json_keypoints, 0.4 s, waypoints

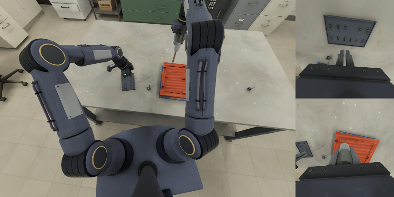R 616 -292 237, 0 1 -100, -2 -100 -1, 34. L 537 17 61, -1 -32 -95, 100 0 -1, 7. Base. Camera 37 -11 690, 45 -7 -89, -16 -99 0
{"right": {"points": [616.4, -292.9, 357.1, 616.6, -265.0, 237.3, 615.6, -319.1, 236.9]}, "left": {"points": [537.6, 55.0, 174.8, 550.1, 16.8, 61.0, 523.2, 16.9, 61.2]}, "base": [0.0, 0.0, 0.000]}

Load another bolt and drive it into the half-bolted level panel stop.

{"right": {"points": [616.4, -292.6, 358.6, 616.4, -281.2, 238.7, 616.0, -302.3, 238.6]}, "left": {"points": [531.4, 46.6, 163.1, 546.1, 46.0, 43.0, 516.3, 46.2, 43.1]}, "base": [-0.2, -0.3, -0.001]}
